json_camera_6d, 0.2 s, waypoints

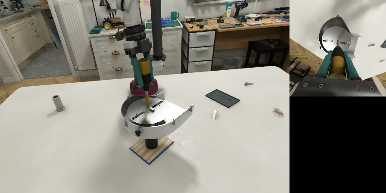R 4 -54 632, 21 89 40, 76 -41 51, 36. Camera 613, -9 -83 -56
{"arm": {"position": [0.004, -0.054, 0.632], "rotation": [-0.617, -0.198, 0.762, 0.757, -0.413, 0.506], "gripper": 0.036}}

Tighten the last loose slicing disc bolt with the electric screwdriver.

{"arm": {"position": [0.005, -0.052, 0.633], "rotation": [-0.614, -0.192, 0.765, 0.756, -0.419, 0.502], "gripper": 0.000}}
